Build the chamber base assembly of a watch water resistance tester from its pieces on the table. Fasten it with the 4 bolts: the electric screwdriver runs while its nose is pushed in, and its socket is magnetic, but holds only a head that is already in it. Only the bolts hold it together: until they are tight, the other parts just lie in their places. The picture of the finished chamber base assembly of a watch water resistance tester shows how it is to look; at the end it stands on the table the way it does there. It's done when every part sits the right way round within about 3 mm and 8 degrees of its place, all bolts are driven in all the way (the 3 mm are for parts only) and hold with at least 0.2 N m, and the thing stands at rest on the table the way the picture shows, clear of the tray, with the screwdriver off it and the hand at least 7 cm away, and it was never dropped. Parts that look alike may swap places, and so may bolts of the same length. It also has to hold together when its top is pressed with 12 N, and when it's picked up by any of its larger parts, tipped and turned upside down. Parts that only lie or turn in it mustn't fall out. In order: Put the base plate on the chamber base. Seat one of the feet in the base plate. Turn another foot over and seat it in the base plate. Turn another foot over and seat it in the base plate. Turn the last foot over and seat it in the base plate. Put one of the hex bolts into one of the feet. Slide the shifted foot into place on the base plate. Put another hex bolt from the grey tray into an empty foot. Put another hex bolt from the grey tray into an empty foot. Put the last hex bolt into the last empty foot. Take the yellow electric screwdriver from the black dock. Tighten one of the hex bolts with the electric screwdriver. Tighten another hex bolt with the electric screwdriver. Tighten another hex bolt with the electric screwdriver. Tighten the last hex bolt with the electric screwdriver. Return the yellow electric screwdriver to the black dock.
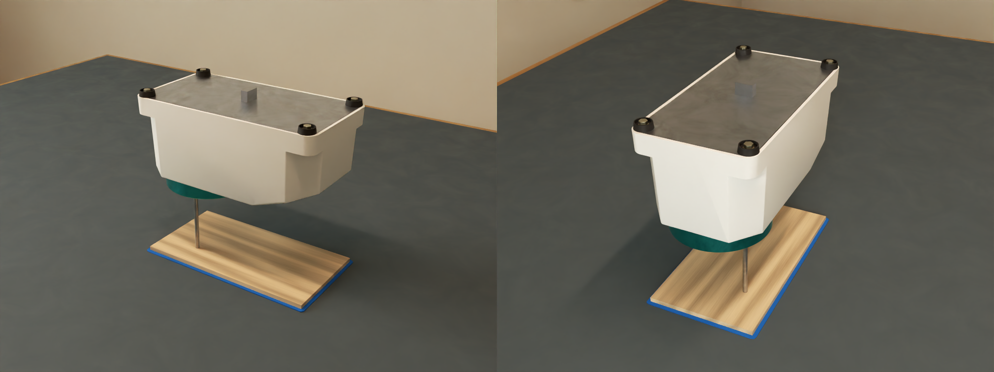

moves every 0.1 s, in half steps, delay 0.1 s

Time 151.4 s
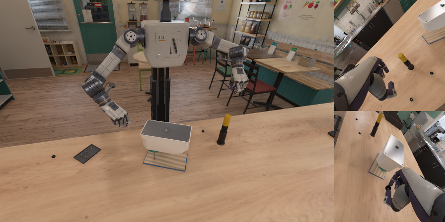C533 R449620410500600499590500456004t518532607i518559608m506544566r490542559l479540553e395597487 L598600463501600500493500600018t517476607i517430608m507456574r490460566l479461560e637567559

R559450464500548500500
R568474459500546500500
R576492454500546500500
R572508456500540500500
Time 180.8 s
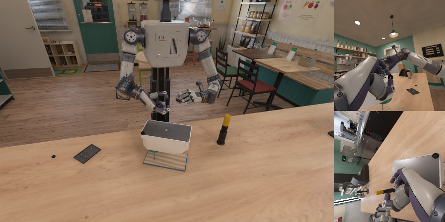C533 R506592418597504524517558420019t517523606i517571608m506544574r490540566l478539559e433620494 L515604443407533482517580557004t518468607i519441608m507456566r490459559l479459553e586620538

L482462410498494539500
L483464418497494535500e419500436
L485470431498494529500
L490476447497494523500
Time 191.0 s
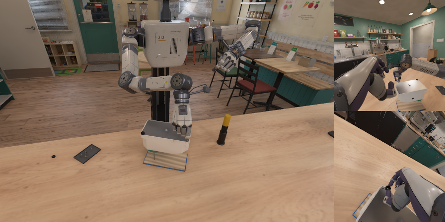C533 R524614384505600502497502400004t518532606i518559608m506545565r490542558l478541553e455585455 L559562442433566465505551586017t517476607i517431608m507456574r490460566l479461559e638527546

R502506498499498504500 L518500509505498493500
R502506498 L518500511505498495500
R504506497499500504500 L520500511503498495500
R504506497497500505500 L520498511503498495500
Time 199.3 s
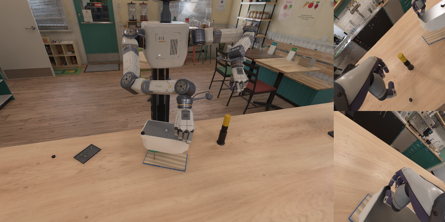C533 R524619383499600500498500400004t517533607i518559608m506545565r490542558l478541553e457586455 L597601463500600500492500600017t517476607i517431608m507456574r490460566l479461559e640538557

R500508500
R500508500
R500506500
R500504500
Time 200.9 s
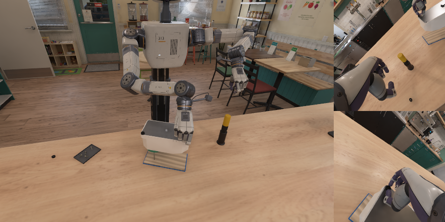C533 R524621383499600500498500400004t517533606i518559608m506545565r490542558l478541553e457587455 L597601463500600500492500600017t517476607i517431608m507456574r490460566l479461559e640538557

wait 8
Ri501496498
Rt500501500i500499500
Rt500499500i500501500
Rt500496501i499503500
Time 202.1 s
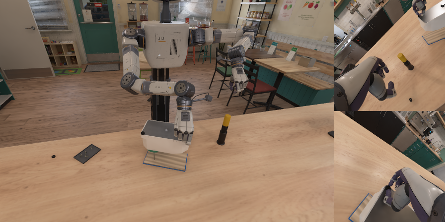C533 R524621383499600500498500400004t517533606i518559608m506545565r490542558l478541553e457587455 L597601463500600500492500600017t517476607i517431608m507456574r490460566l479461559e640538557

Rt500494500i500505499
Rt500493500i499508500m500499504r500498503l500499502
Rt500497500m500499507r500497504l500499504
Ri499503500m500499507r500499506
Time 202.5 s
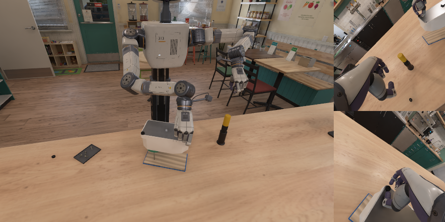C533 R524621383499600500498500400015t517526606i517567608m506544568r490540560l478540555e457587455 L597601463500600500492500600017t517476607i517431608m507456574r490460566l479461559e640538557

Rm500500505l500500503
Rr500501503
Rm500500502r500500502l500500502
Rr500500502
Rl501499502
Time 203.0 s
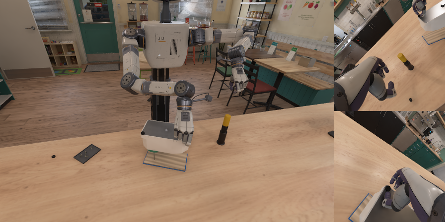C533 R524621383499600500498500400014t517526607i517568608m506543574r490540566l479539560e457587455 L597601463500600500492500600017t517476607i517431608m507456574r490460566l479461559e640538557

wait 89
L500498498
L501496494500502498500
L501494492499504494500
L500492488499504494500e500504490
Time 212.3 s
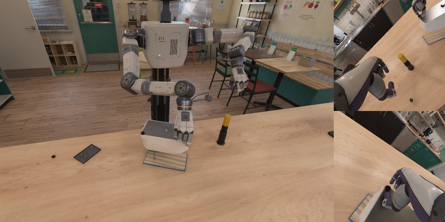C533 R524621383499600500498500400014t517526607i517568608m506543574r490540566l479539560e457587455 L598600462501600499493501600017t517476607i517431608m507456574r490460566l479461559e640537556

L499488484499506492500
L501486482499506492500e501504484
L498482476496508490500
L498484476496508490500e501508478
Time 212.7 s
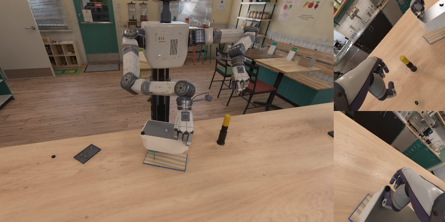C533 R524621383499600500498499400014t517526607i517568608m506543574r490540566l479539560e457587455 L598597458506600498498502600017t517476607i517431608m507456574r490460566l479461559e640538553

L496480472496510488500e498514476
L493480469496510488500e498516472
Re498502500 L493476467494510489500e497518470
L490474465494510491500e499518470
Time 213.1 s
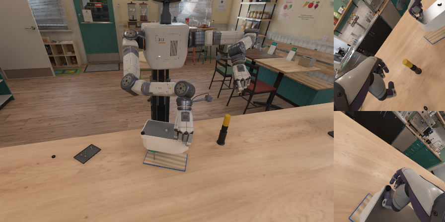C533 R524621383499600499498499400014t517526607i517568608m506543574r490540566l479539560e457589455 L597593452514599495505505600017t517476607i517431608m507456574r490460566l479461559e640540548

L489476467494510491500e497522468
Re498504502 L487476468494510491500e495530466
L488474465495510493500e495534468
Re498494502 L491476467495510495500e493536471
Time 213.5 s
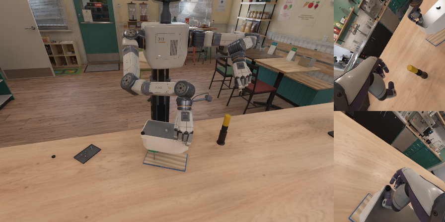C533 R524621383499600499498499400014t517526607i517568608m506543574r490540566l479539560e457588455 L595588445520597490513508599017t517476607i517431608m507456574r490460566l479461559e639545541

L493480471495508497500e492544473
L500478474496504499500e490546477
L503484477496502501500e489554480
L509486480496502503500e488554486
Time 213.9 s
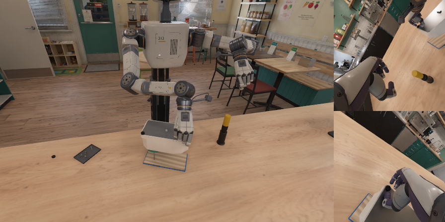C533 R524621383499600499498499400014t517526607i517568608m506543574r490540566l479539560e457587455 L594583438521597485518511598017t517476607i517431608m507456574r490460566l479461559e637556534

L516490485499500504500e486556490
L523494490499498504500e485558494
L530500495499496506500e484560499
L537506502501494508500e483560505
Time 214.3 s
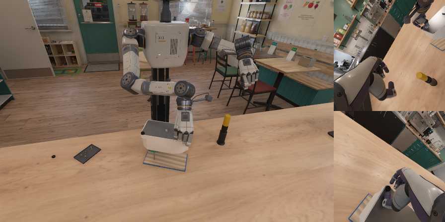C533 R524621383499600500498500400014t517526607i517568608m506543574r490540566l479539560e457587455 L598582436518597485516512598017t517476607i517431608m507456574r490460566l479461559e634568533

L544512507503492508500e481560509
R500500500 L549518513503492508500e482558513
L551522518503490508500e480556517
L554526522506490509500e481552519
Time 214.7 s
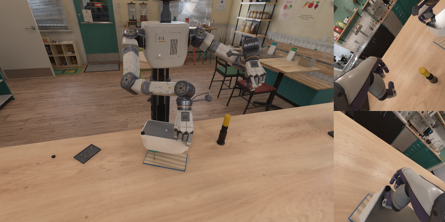C533 R524621383499600500498500400014t517526607i517568608m506543574r490540566l479539560e457587455 L608585439512598488510511599017t517476607i517431608m507456574r490460566l479461559e630581536

L553530526507490509500e479546522
L554534532507490509500e479544523
L550532535507488507500e482540525
L548532535507490507500e484534525
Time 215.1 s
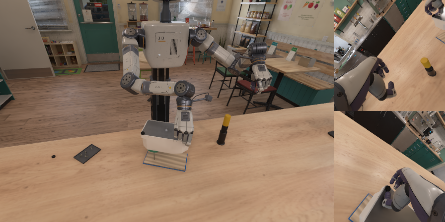C533 R524621383499600500498499400014t517526607i517568608m506543574r490540566l479539560e457587455 L618591444507599492503507600017t517476607i517431608m507456574r490460566l479461559e626588540

L544530534507490507500e485530523
L538530533505492505500e485526523
L531526530505492505500e487522520
L526522526505494503500e490516516
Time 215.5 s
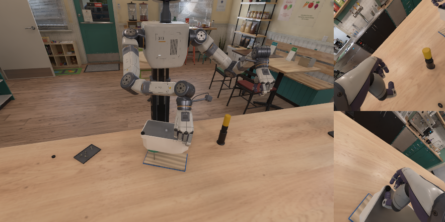C533 R524621383499600500498500400014t517526607i517568608m506543574r490540566l479539560e457587455 L627598452501600497495503600017t517476607i517431608m507456574r490460566l479461559e622596546

L522518521505494503500
L515512516e495508509
L507506509
hold
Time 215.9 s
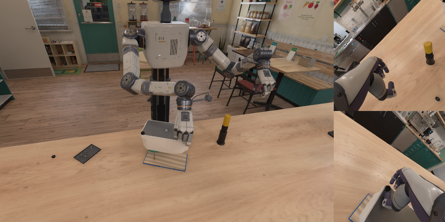C533 R524621383499600500498500400014t517526607i517568608m506543574r490540566l479539560e457587455 L630601456500600499492501600017t517476607i517431608m507456574r490460566l479461559e621597548

L500500500502500500500
hold
hold
hold
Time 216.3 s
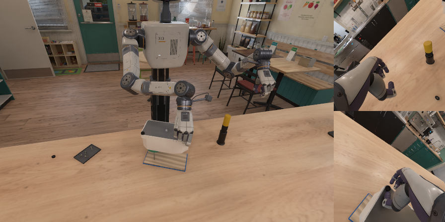C533 R524621383499600500498500400014t517526607i517568608m506543574r490540566l479539560e457587455 L631601456500600500492500600017t517476607i517431608m507456574r490460566l479461559e621597548

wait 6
R500498500 L498506502500504500500
R500494500 L495514505500510500500
R500488500 L489528510500518500500
R498482500500500498500t500499500i500501500 L484544515500528500500
R498474502503500493500t500497500i500503500 L479560522500540500500
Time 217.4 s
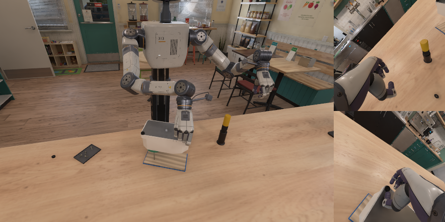C533 R524619383500600499498499400014t517526607i517568608m506543574r490540566l479539560e457587455 L629605457500600500502500600017t517476607i517431608m507456574r490460566l479461559e620599551

R497466505506502487500 L474572526500550500500
R498462511510506476500 L470582529500556500500
R499462518515508467500 L468586531500560500500e482518525
R503462532519508456500 L467590532500562500500
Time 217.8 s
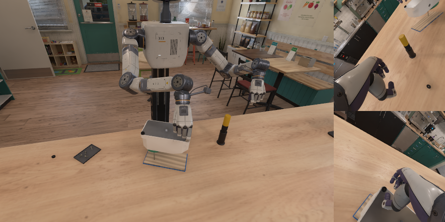C533 R524612385512599505496505400019t518523607i517571608m506543574r490540566l479539560e454588455 L623621463500600500538500592017t517476607i517431608m507456574r490460566l479461559e617602558

R503464542522508450500 L468590531500562500500
R502470552526510445500 L468590531500562500500
R505472558525512443500 L468590531500562500500
R507476560525512443500e475556544 L470586529500560500500
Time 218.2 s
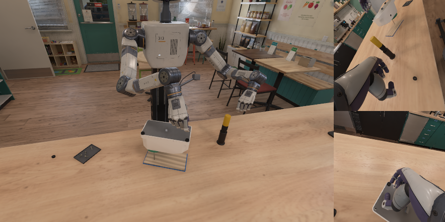C533 R527604395548586518494523403019t518523607i517571608m506543574r490540566l479539560e448597461 L616640470500600500575500566017t517476607i517431608m507456574r490460566l479461559e615604560

R508478562525510443500 L474582526500556500500
R508478562525510443500e472552551 L477574522500546500500
R508478562525510443500e470552555 L478566518500536500500
R507480560525510443500 L486552512500526500500
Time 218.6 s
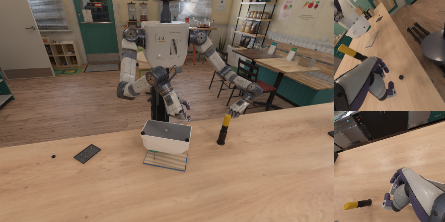C533 R530598408579555525500542409019t517523607i517571608m506543574r490540566l479539560e442608472 L611657475500600500594500534017t517476607i517431608m507456574r490460566l479461559e613606557

R509482559526510445500e480550566 L493538507500516500500
R511484555523508452500e477538558 L496524503
R509486547518506461500 L498514500
R507490533511506470500e497526545 L500506500
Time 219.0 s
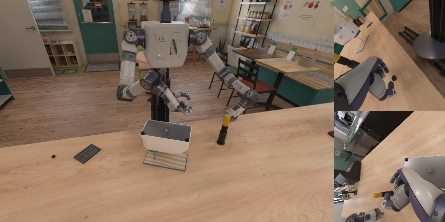C533 R532593419594522526511553416019t517523607i517571608m506543574r490540566l479539560e439616482 L609663476500600500597500525017t517476607i517431608m507456574r490460566l479461559e612607555

R505494521509504478500
R502498512e492506513
R501500504501500496500
R500500500 L500500500
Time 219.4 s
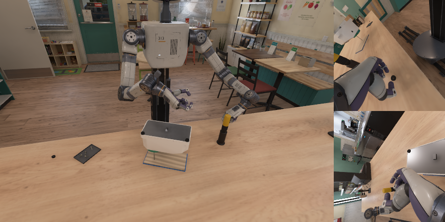C533 R533591424597505524517557420019t517523607i517571608m506543574r490540566l479539560e438620489 L609664476500600500597500525017t517476607i517431608m507456574r490460566l479461559e612608555

hold
hold
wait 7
L500502500
L500504500
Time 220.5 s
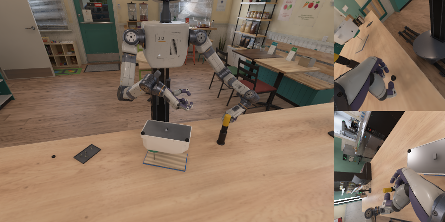C533 R533591424597504524517557419019t517523607i517571608m506543574r490540566l479539560e438620489 L609664476500600500597500525017t517476607i517431608m507456574r490460566l479461559e612608555

L498508500
L498510500
L498512500
L498512500
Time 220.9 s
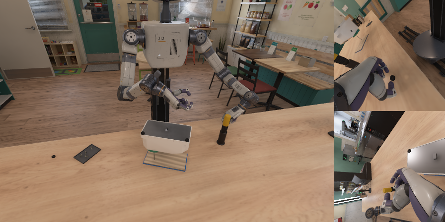C533 R533591424597504524517557419019t517523607i517571608m506543574r490540566l479539560e438620489 L609666476500600500597500525017t517476607i517431608m507456574r490460566l479461559e611608555

L498512500
L500512500
L500512500
L500510498
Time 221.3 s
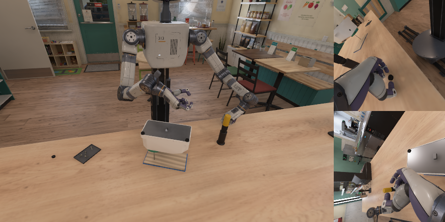C533 R533591424597504524517557419019t517523607i517571608m506543574r490540566l479539560e438620489 L609669476500600500597500525017t517476607i517431608m507456574r490460566l479461559e611609555

L500508500
L500506500
hold
L500500500
Li500499500
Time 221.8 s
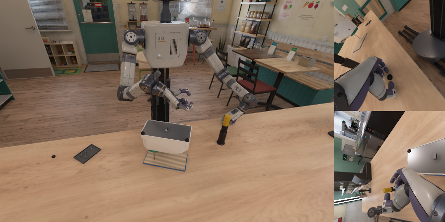C533 R533591425597504524517557419019t517523607i517571608m506543574r490540566l479539560e438620489 L609670476500600500597500525017t517476607i517431608m507456574r490460566l479461559e610609554

hold
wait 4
Lt500497500i500502501
Lt500495500i500505501
Li500505500
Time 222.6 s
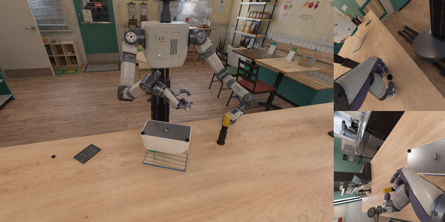C533 R533591424597504524517557419019t517523607i517571608m506543574r490540566l479539560e438620489 L609670476500600500597500525014t517473607i517432608m507456574r490460566l479461559e610609554

Li501505500
Li501505500
Lt500499500i500505500
Lt500498500i500505500
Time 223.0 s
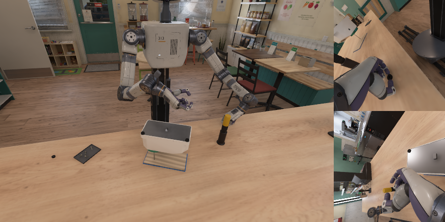C533 R533591424597504524517557419019t517523607i517571608m506543574r490540566l479539560e438620489 L609670476500600500597500525008t517470607i518439608m507457574r490460566l479461559e610609554

Lt500496500i500505500
Lt500500499i500501499
Lt501498498i501502498m500500498r500500498l500500498
Lm500500497r500500497
Lt501497499i501503499m500500497l501500497
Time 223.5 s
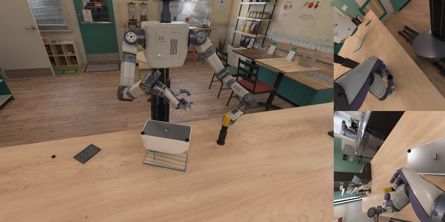C533 R533591424597504524517557419019t517523607i517571608m506543574r490540566l479539560e438620489 L609670476500600500597500525006t517470606i518441608m507456574r490460565l479461559e610609554

Li500503499m500500497r500500497
L500500500m500500497r500500497l501499498
Lm500500497l500499498
Lm500500497r500499498
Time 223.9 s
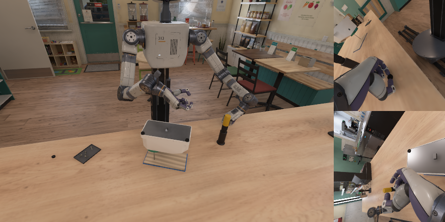C533 R533591425597504524517557419019t517523607i517571608m506543574r490540566l479539560e438620489 L609670476500600500597500525005t518468606i518440607m507456569r490460561l479460555e610609554

Ll500499499
Lt499499499l500499499
Lr499499499
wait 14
R508500501 L500498500
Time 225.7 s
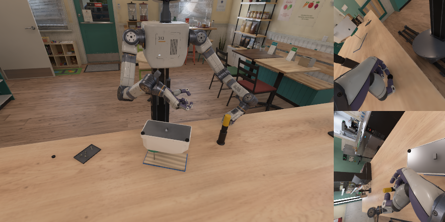C533 R533591425597504524517557419019t517523607i517571608m506543574r490540566l479539560e438620489 L609670476500600500597500525005t518468606i518440607m507456566r490459559l479459554e610609554

R517500503 L500494500
R526502508e505496493 L500486500t500498499i501504499
R532502509e496492486 L500478500500500502500
R536502511500500500500 L502464500501498508500
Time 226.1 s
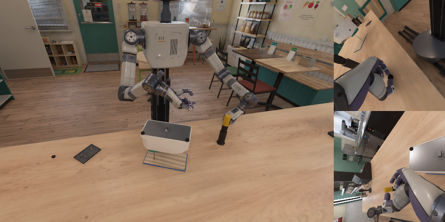C533 R538591426597504524517557419019t517523607i517571608m506543574r490540566l479539560e439619488 L609667476500600500597500525004t518468606i519441608m507456566r490459559l479459554e611608555

R540502510e510494486 L502448500500496514500
R542502512e503490481 L504430499501494522500
R536502509 L504420499503492530500
R527500506502500500500e508494489 L499414492502490536500
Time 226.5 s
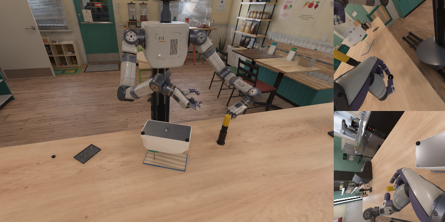C533 R546592428597504524517557420019t517523607i517571608m506543574r490540566l479539560e441618485 L609653476485599500595515529004t518468606i519441608m507456566r490459559l479459554e614606555

R521500505e502494488 L490412485502488540500
R515500504 L478416475503488544500
R511502502e494492489 L466424465503488546500
L452436455503488546500
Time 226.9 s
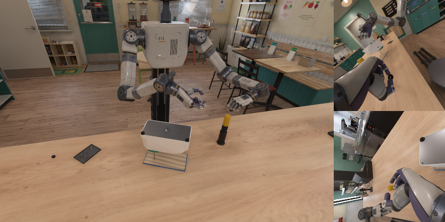C533 R550592429597504524518557420019t517523607i517571608m506543574r490540566l479539560e441616483 L604635471455589499583542537004t518468606i519441608m507456566r490459559l479459554e613607550

L443442448503486546500
L436444443503486546500
L434446444503488544500
L436444443503488544500
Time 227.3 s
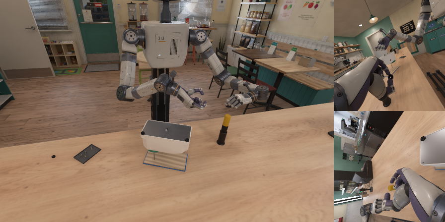C533 R550592429597504524518557420019t517523607i517571608m506543574r490540566l479539560e440616482 L592624461432573496564562545004t518468606i519441608m507456566r490459559l479459554e608610544

L436446443503486544500
L434446444501486544500
L432448442501486546500
L432448442503486546500
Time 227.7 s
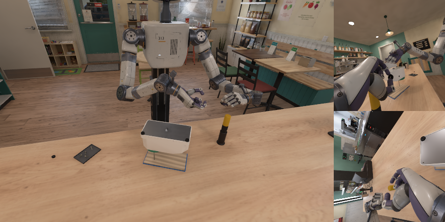C533 R550592429597504524518557420019t517523607i517571608m506543574r490540566l479539560e440616482 L575609447411544489533579551004t518468606i519441608m507456566r490459559l479459554e594617535

L434450444503486544500
L435452445501488544500
L435454447501488542500i500504498e445514484
L442460454502488536500e471508496
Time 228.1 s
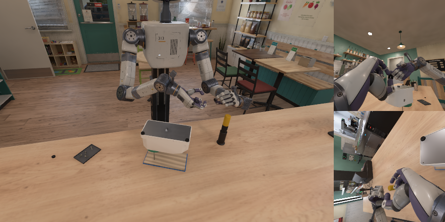C533 R550592429597504524518557420019t517523607i517571608m506543574r490540566l479539560e440616482 L563599437403518482505584554004t518468606i519441608m507456566r490459559l479459554e582621530

L454468465503490530500e486506502
L468478475501492522500e490504502
L479486483500494514500
L489492492501498508500
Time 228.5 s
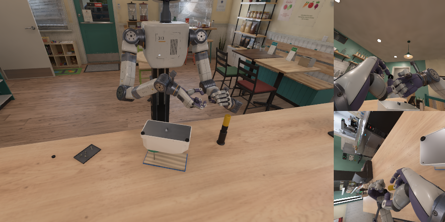C533 R550592429597504524518557420019t517523607i517571608m506543574r490540566l479539560e440616482 L554592429403498476485582555004t518468607i518441608m507456566r490459559l479459554e577622529

Le500500500
hold
L502500500
Lt499499499
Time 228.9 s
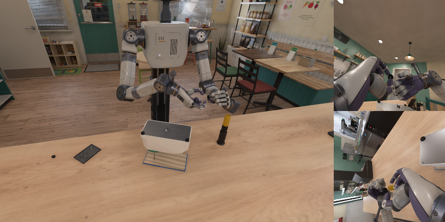C533 R550592429597504524518557420019t517523607i517571608m506543574r490540566l479539560e440616482 L553592429403497476484582555004t518468607i518441608m507456566r490459559l479459554e577622529

hold
hold
Lt500499499
hold
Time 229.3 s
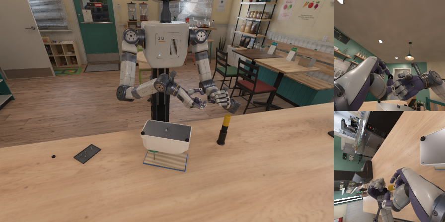C533 R550592429597504524518557420019t517523607i517571608m506543574r490540566l479539560e440616482 L553591429403497476484582555004t517468607i518441608m507456566r490459559l479459554e577622529

hold
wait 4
R502500502
R507498503
R511498504498502502500
